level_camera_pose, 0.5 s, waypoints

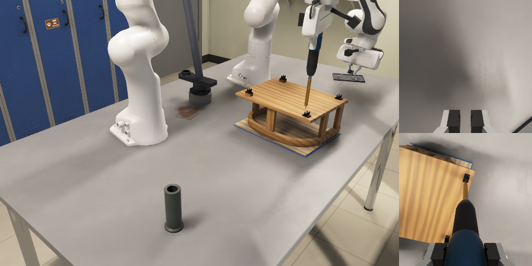R 331 258 1019, 1 100 -1, -50 0 -87, 34. L 707 536 1592, -34 91 -23, -57 0 82, 10. Camera 620, 0 47 88, 100 0 0
R583565505501600499450500413034 L677634648466591477443500582010

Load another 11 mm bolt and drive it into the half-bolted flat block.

R583564505501600499450500413000 L696644685500600500444500583010
